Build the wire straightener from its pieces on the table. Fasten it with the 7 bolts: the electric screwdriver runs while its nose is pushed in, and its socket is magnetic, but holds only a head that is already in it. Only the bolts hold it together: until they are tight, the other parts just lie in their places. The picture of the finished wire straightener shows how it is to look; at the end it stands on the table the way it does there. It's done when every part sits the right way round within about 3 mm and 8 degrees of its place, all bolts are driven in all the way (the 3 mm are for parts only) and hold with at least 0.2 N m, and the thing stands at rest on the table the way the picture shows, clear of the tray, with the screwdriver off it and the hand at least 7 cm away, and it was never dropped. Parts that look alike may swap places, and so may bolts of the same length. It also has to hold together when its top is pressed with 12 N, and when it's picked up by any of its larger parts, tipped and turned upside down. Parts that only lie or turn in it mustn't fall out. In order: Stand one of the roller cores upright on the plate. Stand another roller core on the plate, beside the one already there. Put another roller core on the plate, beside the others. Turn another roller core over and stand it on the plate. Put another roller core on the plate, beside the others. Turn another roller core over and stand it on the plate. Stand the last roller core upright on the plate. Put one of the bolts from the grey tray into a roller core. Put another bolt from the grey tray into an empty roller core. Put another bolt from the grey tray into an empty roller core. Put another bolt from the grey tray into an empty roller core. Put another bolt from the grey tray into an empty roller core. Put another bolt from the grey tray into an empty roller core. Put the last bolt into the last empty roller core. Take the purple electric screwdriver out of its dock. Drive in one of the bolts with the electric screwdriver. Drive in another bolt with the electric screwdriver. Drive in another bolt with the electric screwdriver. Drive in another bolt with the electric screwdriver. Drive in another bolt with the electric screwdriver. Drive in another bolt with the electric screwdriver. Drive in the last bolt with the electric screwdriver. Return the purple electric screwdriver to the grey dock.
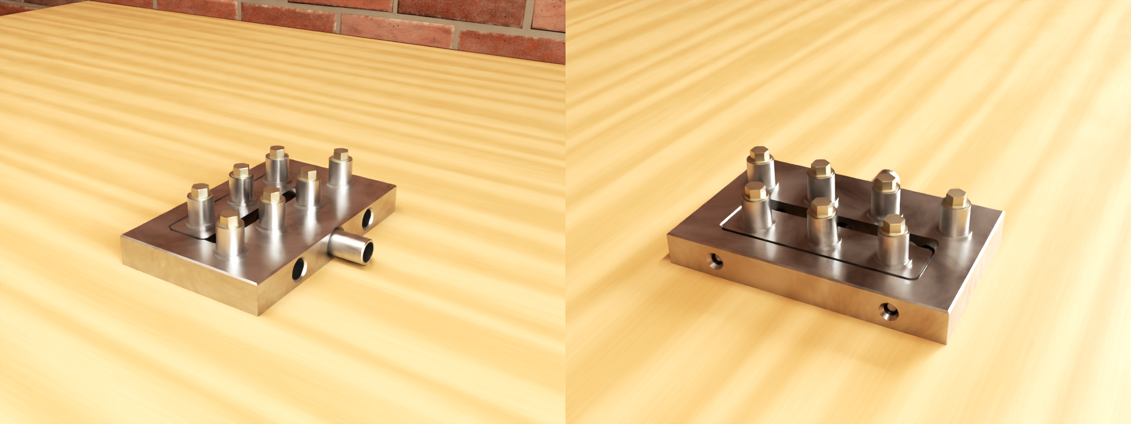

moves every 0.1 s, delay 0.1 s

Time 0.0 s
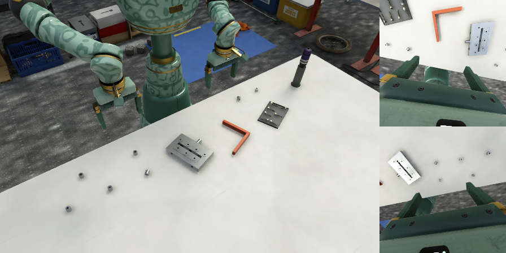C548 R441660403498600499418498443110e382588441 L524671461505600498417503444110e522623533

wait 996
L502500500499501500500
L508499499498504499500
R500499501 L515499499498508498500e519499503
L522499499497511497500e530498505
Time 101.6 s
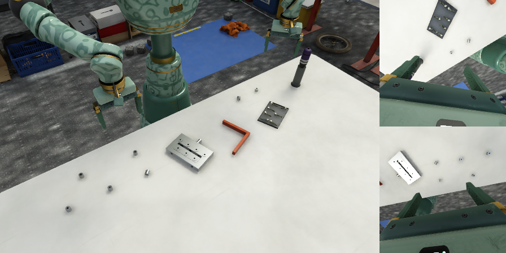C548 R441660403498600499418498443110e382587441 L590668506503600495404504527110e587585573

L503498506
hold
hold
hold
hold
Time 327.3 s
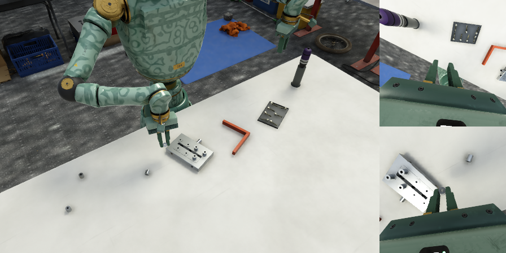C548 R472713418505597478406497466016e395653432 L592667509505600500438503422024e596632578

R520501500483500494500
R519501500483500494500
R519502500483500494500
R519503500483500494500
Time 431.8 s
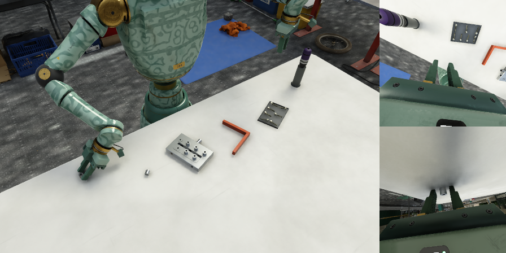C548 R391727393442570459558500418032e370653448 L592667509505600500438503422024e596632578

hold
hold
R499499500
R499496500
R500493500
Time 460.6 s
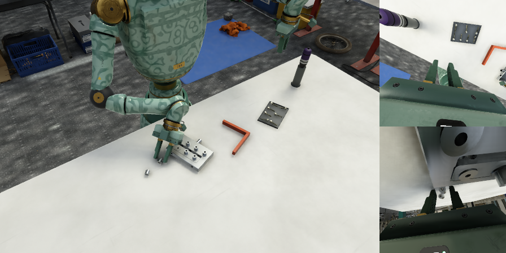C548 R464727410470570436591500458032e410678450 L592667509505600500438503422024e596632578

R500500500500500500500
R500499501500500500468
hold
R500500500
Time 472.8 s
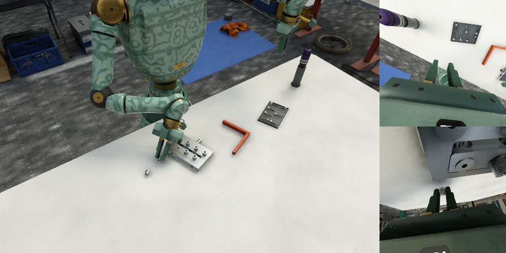C548 R464723409470571436590500457015e410678450 L592667509505600500438503422024e596632578

R505489504513500494500
R506492505515500493500
R507494506516500492500
R507496506516500492500
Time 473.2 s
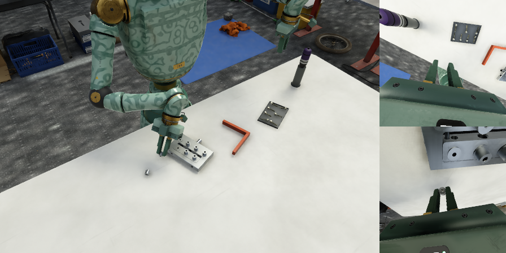C548 R466718411477584450590500457015e409678450 L592667509505600500438503422024e596632578

R507496505516500492500
R507496505517500492500
R507497506517500492500
R507498506516500492500
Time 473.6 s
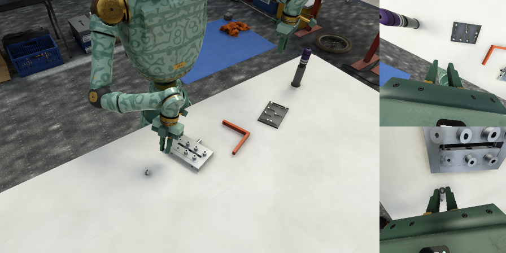C548 R469716414488595473590499457015e409676448 L592667509505600500438503422024e596632578

R507498506516500492500
R506498505517500492500
R507498505517500492500
R507498505516500492500
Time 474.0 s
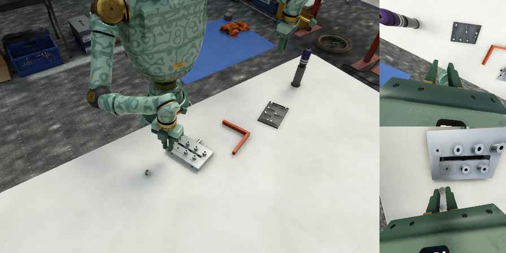C548 R473716416500600498590499457015e409675446 L592667509505600500438503422024e596632578

R507499506516500492500
R507500506516500492500
R507499506516501491500
R506499506516501492500
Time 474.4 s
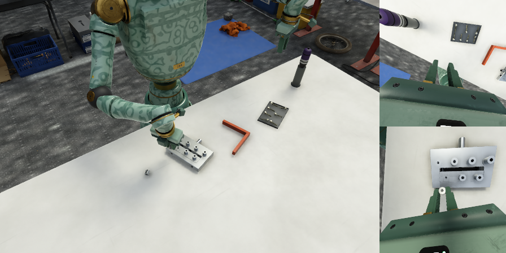C548 R476715419512597523590499457015e411674444 L592667509505600500438503422024e596632578

R506500506516500492500
R507501506516500492500
R507501505516500492500
R507502505515500492500
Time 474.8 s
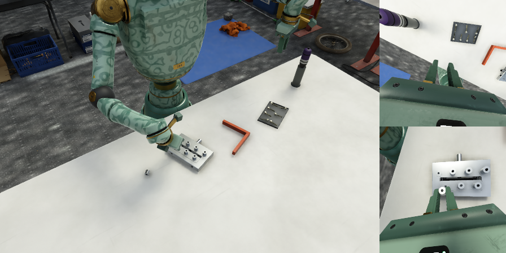C548 R479715421524586546590498456015e413673443 L592667509505600500438503422024e596632578

R506503505514500493500
R503506504509500495500
R501509502504500498500e509504504
R500509501
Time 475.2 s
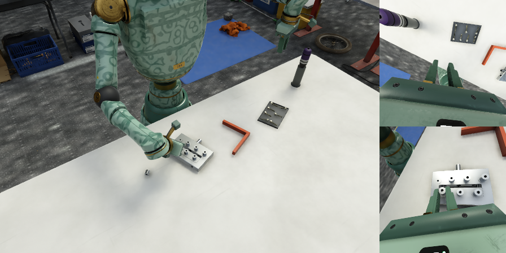C548 R482717423532572562590498456015e418673443 L592667509505600500438503422024e596632578

R500506500
R499503499
R500501500
hold
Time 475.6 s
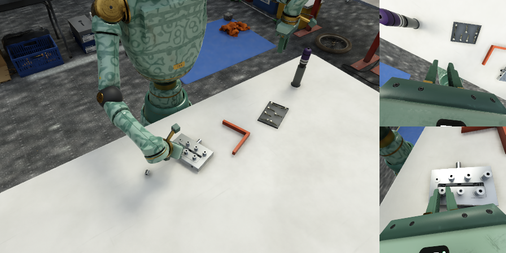C548 R482720423532571562590498456015e420674444 L592667509505600500438503422024e596632578

R500500501
hold
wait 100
R499501500
R499502500
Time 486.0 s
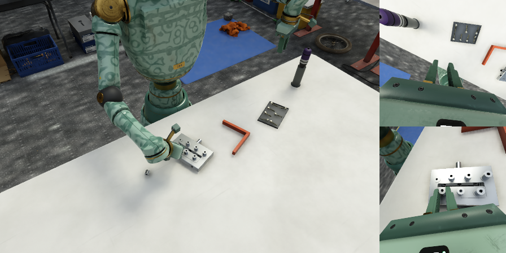C548 R482720423532571562590498456015e420674444 L592667509505600500438503422024e596632578

R500502501
R500502501
hold
R500500500500500500514
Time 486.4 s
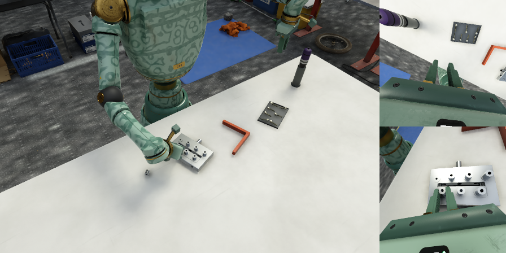C548 R482721424532571562590498456015e420674444 L592667509505600500438503422024e596632578

R500500500500500500509
hold
hold
hold
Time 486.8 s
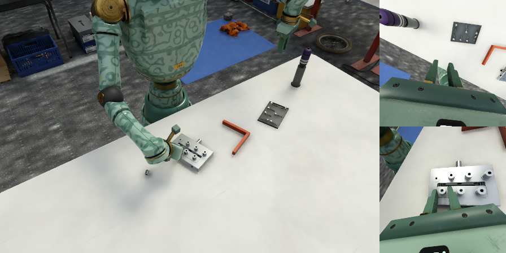C548 R482722424532571562590498456024e421674444 L592667509505600500438503422024e596632578

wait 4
Re489491490
hold
hold
hold
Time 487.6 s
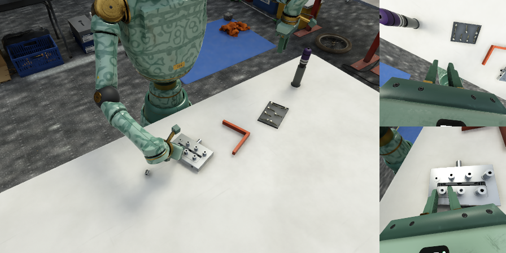C548 R482722424532571562590498456024e418672442 L592667509505600500438503422024e596632578

hold
hold
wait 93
R499495500
R499486500
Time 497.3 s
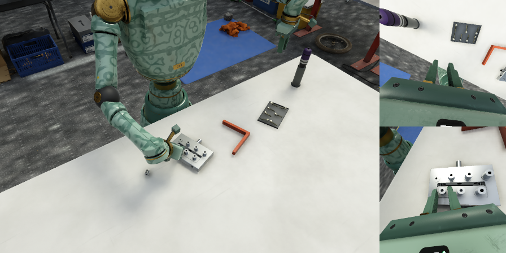C548 R482721424532571562590498456024e418672442 L592667509505600500438503422024e596632578

R493481494498499500500
R481482482494496501500
R471486472492494502500
R465493467490492503500
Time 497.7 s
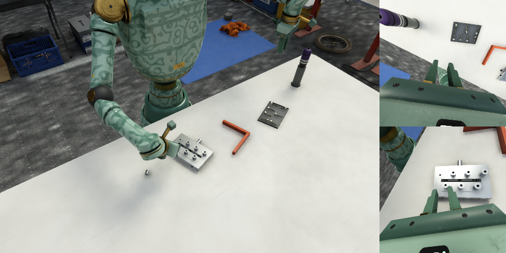C548 R476714418529575559591496460024e414669439 L592667509505600500438503422024e596632578

R462501466489491504508
R462506465490491504500
R465511467491492504500e504495496
R470518472492493504500
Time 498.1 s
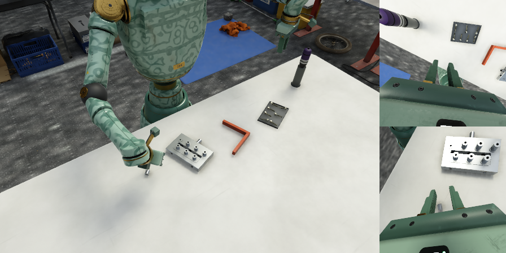C548 R459715403518585550596496472032e410663434 L592667509505600500438503422024e596632578

R480521482494495503500
R491519492
R498514498
R501506500499500500500
